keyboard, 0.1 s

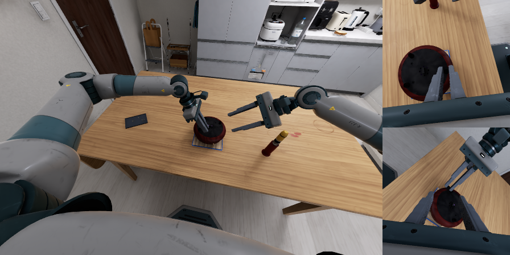R 185 425 372, -74 65 16, -16 -40 90, 62. L 73 515 408, 47 88 -11, -22 -1 -98, 14. Base. Camera 1436, 0 78 63, 100 0 0

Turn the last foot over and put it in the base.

R> d22 r2 s3 i1 q3 l5 L> d12 f5 w1 i1 j5 x7
